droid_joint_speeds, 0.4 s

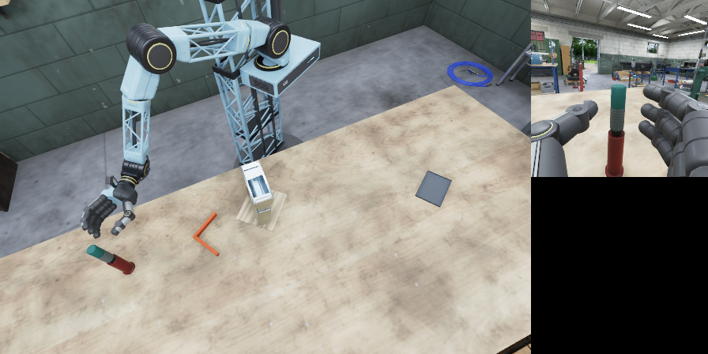R joints 99 66 -4 86 134 77 -68, 63 -943 207, 56 -83 7, -83 -56 0, 62, tips 0 -44 176, 30 42 178, 0 42 178, -30 42 178. Torso joints 529. Base. Camera 770 -830 970, -42 39 -82, 78 62 -10

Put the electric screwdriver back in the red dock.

[0.00, -0.08, 0.00, 0.06, -0.01, -0.01, 0.02, 0.57, 0.000, 0.000, 0.000, 0.000, 0.000, 0.000, 0.000, 0.000, 0.000, 0.000, 0.000, 0.000, 0.000, 0.000, 0.000, 0.000]
